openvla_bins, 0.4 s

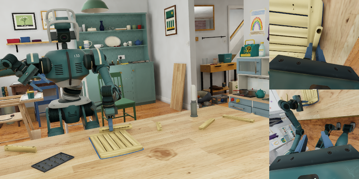R -495 -21 1308, 71 60 37, -60 79 -14, 48. L -131 214 1320, 8 98 17, -22 -15 96, 13. Base. Camera 447, -8 -98 -16

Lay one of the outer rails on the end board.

128 128 128 128 128 128 110 128 124 127 128 128 128 0 128 128 128
